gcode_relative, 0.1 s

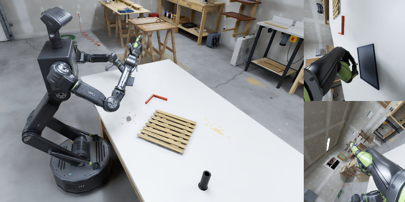R 492 109 441, -27 96 11, 96 25 15, 0, tips 66 95 79, 22 35 64, 6 32 58, -11 29 52, -27 35 68. L 488 316 50, 50 32 -80, -40 91 11, 0, tips 18 -39 105, 19 -53 107, 6 -44 69, -10 -41 61, -22 -40 56. Base. Camera 285 -1256 942, 21 78 -59, 97 -23 4

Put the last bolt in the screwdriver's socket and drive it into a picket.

T1 G91 G1 X0.0 Y0.0 Z0.0 A0.0 B0.0 C0.0 S0.2
T2 G91 G1 X0.4 Y-6.0 Z3.9 A-0.2 B-3.8 C1.3 S0.0
